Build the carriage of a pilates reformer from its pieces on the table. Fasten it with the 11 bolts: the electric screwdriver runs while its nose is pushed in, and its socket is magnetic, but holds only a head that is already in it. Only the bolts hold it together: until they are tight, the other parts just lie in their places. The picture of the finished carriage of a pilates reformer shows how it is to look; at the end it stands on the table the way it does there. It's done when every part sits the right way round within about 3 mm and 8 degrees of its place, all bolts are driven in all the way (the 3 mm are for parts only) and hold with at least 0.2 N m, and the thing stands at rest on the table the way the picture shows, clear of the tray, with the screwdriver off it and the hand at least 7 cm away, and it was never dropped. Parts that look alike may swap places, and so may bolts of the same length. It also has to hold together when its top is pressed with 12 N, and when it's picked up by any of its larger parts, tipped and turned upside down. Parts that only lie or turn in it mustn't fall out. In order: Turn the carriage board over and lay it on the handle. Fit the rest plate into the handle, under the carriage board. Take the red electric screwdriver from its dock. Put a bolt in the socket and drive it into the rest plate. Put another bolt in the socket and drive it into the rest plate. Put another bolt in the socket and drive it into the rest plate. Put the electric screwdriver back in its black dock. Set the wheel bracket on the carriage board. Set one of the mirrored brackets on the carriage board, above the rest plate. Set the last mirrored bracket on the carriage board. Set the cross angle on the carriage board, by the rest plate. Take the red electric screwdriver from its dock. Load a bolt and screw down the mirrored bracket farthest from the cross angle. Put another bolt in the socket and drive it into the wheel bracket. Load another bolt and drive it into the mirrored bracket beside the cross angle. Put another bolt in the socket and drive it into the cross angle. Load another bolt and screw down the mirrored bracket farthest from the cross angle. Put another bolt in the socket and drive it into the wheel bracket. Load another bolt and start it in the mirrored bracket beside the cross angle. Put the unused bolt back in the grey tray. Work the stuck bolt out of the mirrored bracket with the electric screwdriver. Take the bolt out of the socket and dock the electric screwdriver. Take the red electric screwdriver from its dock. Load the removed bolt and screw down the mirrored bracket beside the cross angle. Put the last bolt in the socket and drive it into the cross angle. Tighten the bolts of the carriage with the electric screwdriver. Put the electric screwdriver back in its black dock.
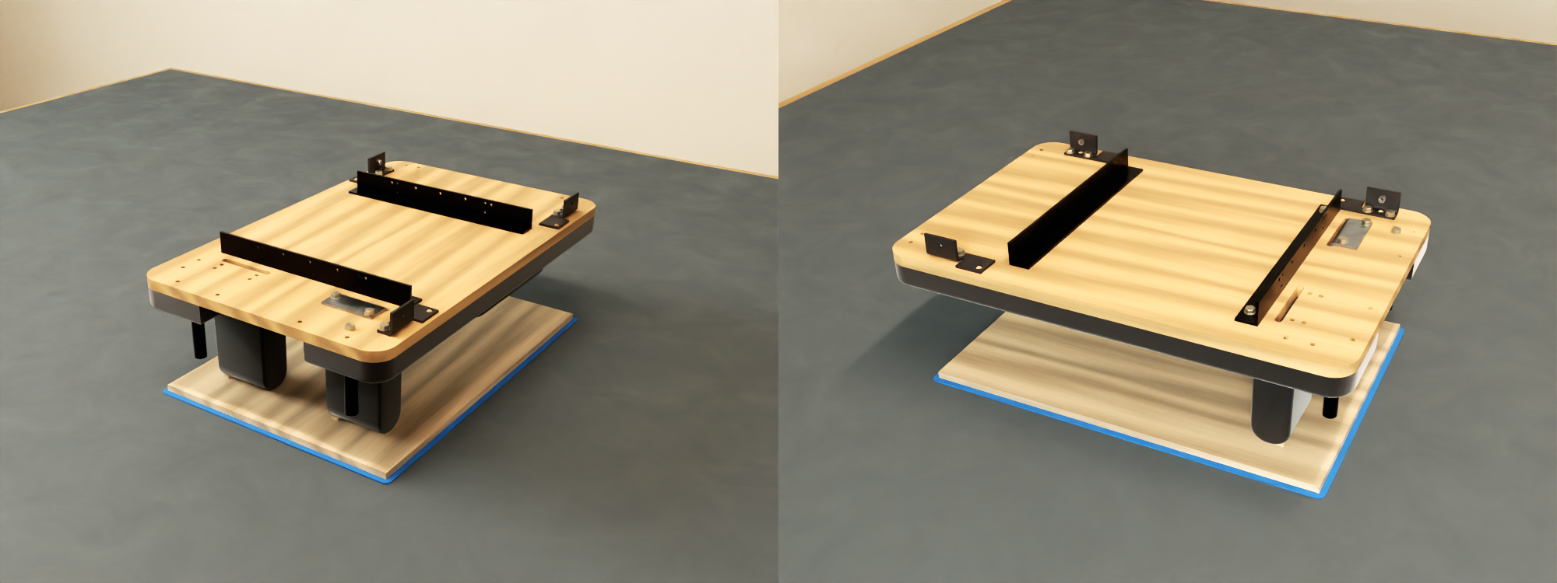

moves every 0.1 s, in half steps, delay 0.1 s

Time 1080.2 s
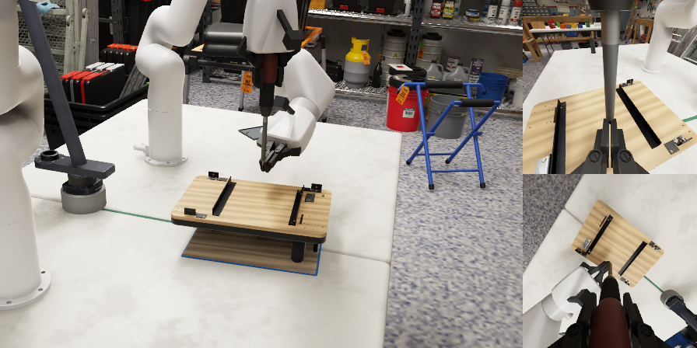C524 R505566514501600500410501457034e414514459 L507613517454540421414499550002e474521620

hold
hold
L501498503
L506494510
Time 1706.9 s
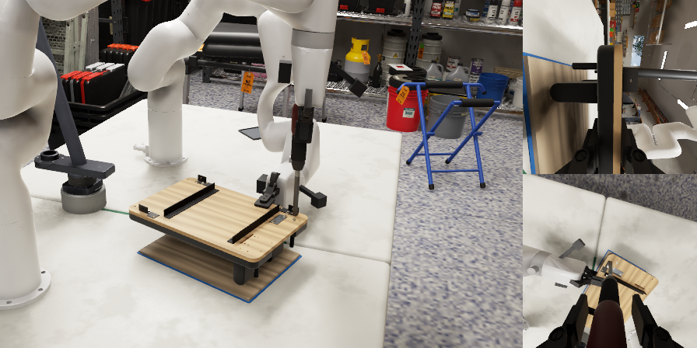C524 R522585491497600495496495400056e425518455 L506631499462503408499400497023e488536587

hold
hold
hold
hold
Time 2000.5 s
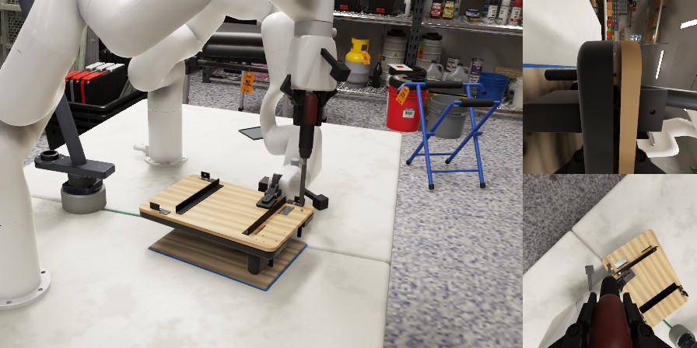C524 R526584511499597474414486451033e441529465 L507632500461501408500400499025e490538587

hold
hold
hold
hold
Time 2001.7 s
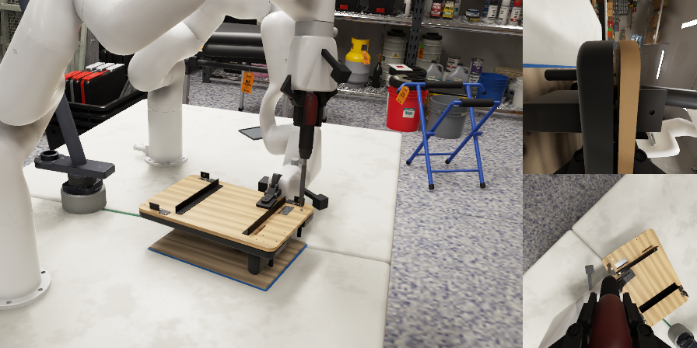C524 R526584509499598480414489450033e439526462 L507632500461501408500400499025e490538587

R497500480511500501500
R497498480512500500500
R499500481512500500500
R498502483513500501500
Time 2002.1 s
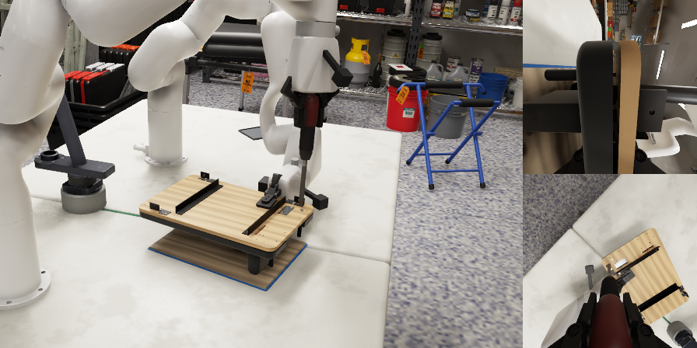C524 R526584505500599487414493449033e435523458 L507632500461501408499400499024e490538587

R499500481513500501500
R498500483512500500500
R499500486509500500500
R500500488507500499500
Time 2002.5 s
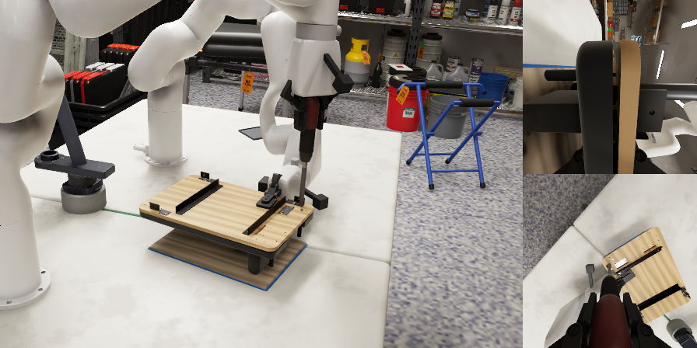C524 R525583502500600495414498449033e432521454 L507632500461501408499400499024e490538587

R499502493506500501500
R500502496
hold
hold
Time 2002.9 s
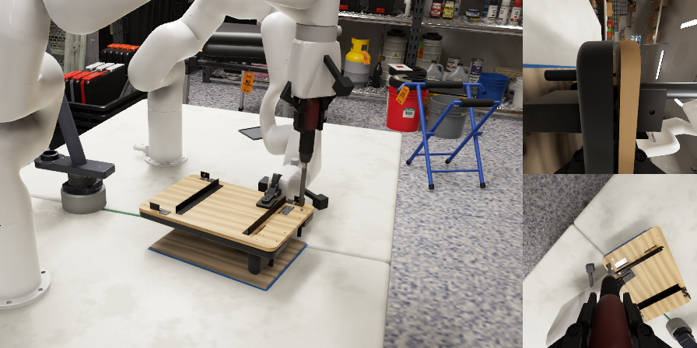C524 R525583501500600497414498449033e431520454 L507632500461501408499400499024e490538587

hold
hold
hold
hold
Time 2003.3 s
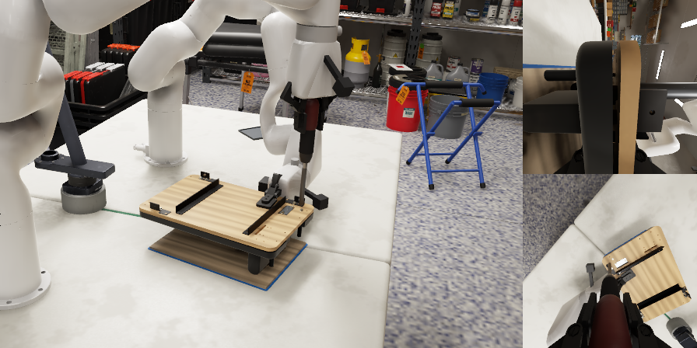C524 R525583501500600498414499449033e431520454 L507632500461501408499400499024e490538587

hold
hold
hold
hold
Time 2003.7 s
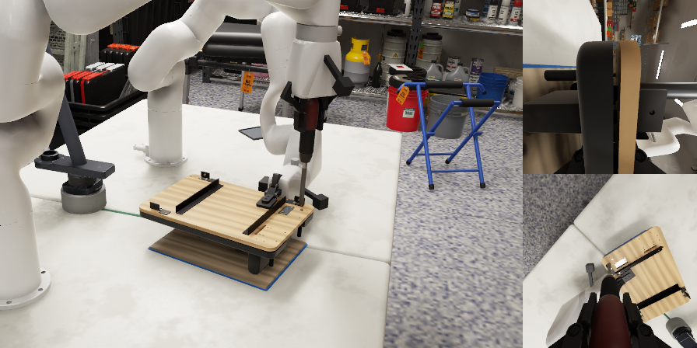C524 R525583501500600497414498449033e431520454 L507632500461501408499400499024e490538587

hold
hold
hold
hold
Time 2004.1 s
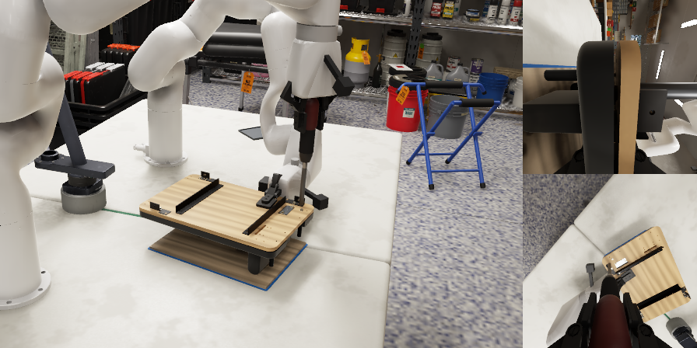C524 R525583501500600497414499449033e431520454 L507632500461501408499400499024e490538587

hold
hold
hold
hold
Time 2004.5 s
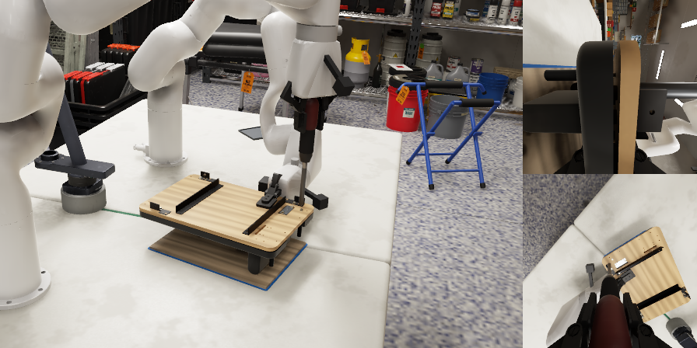C524 R525583501500600497414498449033e431520454 L507632500461501408499400499024e490538587

hold
hold
R500502500
hold
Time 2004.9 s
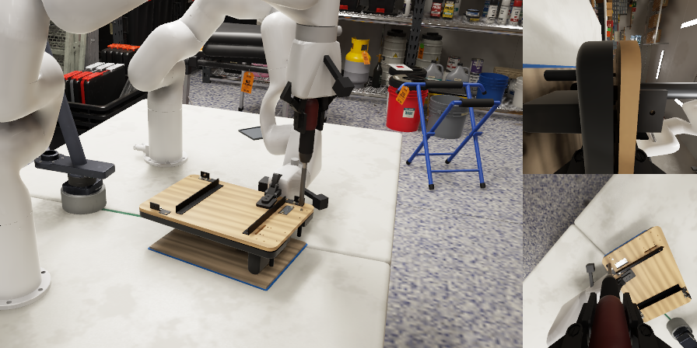C524 R525583501500600498414499449033e431520454 L507632500461501408500400499024e490538587

R500496500
R500494500
R500490500
R500488500
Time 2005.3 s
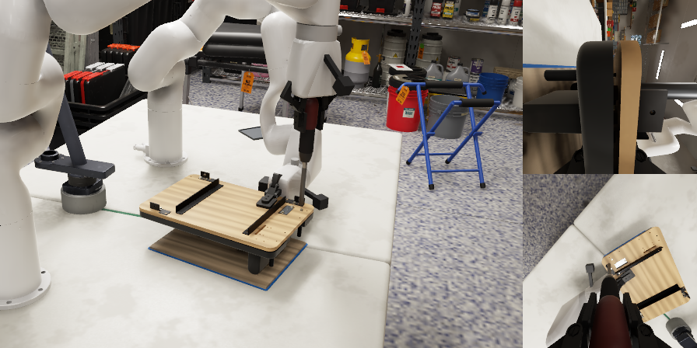C524 R525583501500600498414499449033e431520454 L507632500461501408500400499024e490538587

R500486500
R501484503
hold
R502484501
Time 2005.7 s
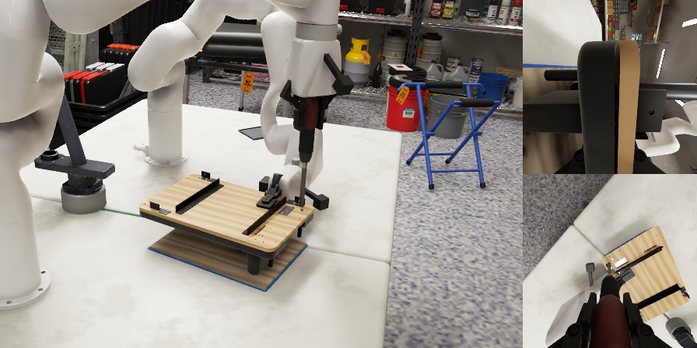C524 R525582500500600497414499449033e431520454 L507632499460502408500400499024e490538587

hold
R499500502
R500504500
R500500500
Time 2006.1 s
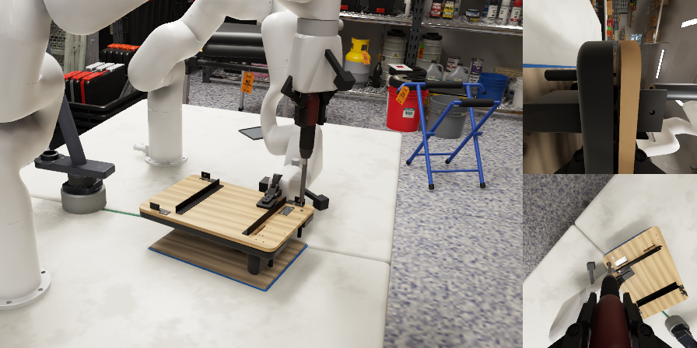C524 R526581501500600497414498449033e431520454 L507632499461501408499400499024e490538587

hold
hold
hold
hold
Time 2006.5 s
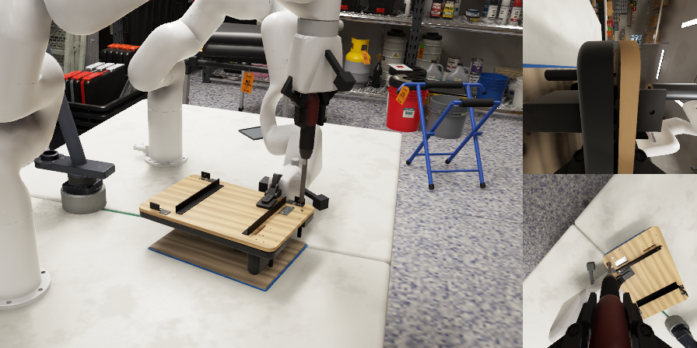C524 R526581501500600498414498449033e431520454 L507632499461501408499400499025e490538587

hold
hold
hold
hold
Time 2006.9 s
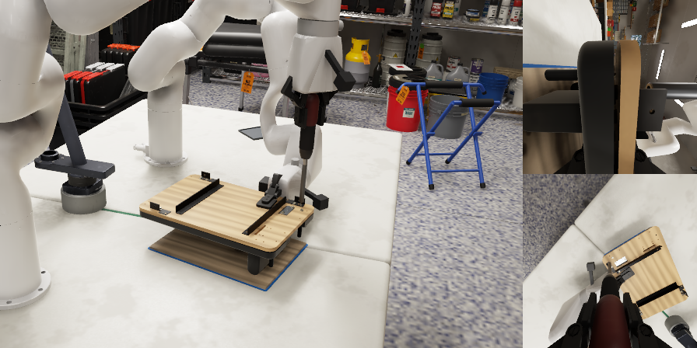C524 R526581501500600498414499449033e431520454 L507632500461501408500400499024e490538587

hold
hold
hold
hold
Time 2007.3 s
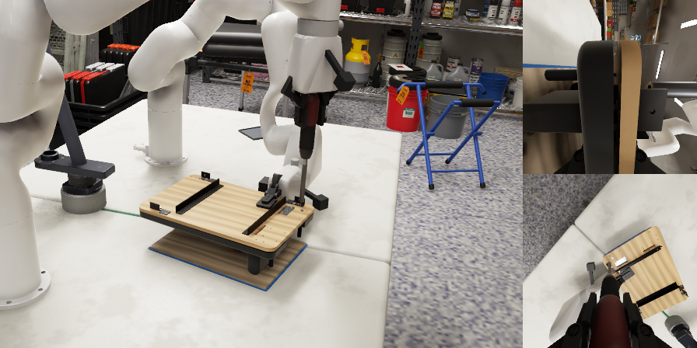C524 R526581501500600498414499449033e431520454 L507632500461501408499400499025e490538587

hold
hold
hold
hold
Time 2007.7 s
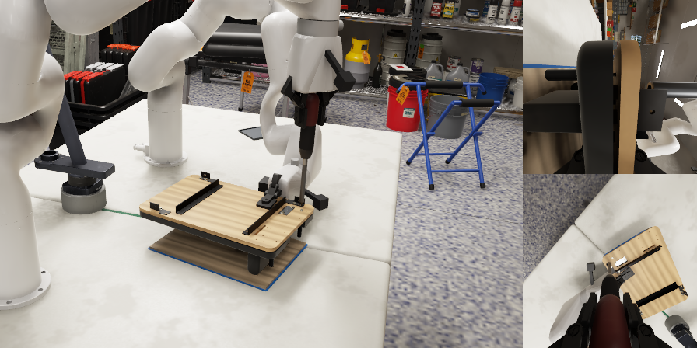C524 R526581501500600498414499449033e431520454 L507632500461501408499400499024e490538587

hold
hold
hold
hold
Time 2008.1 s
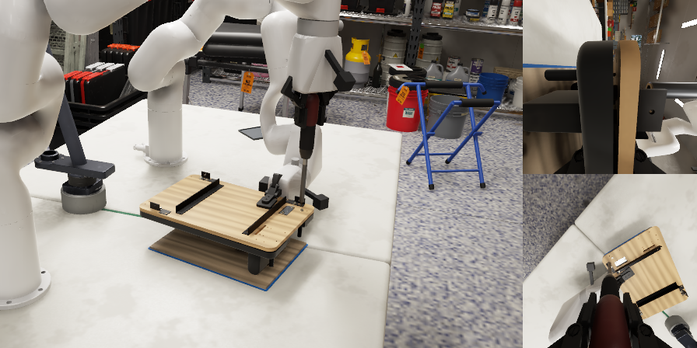C524 R526581501500600498414499449033e431520454 L507632500461501408499400499025e490538587

hold
hold
hold
hold
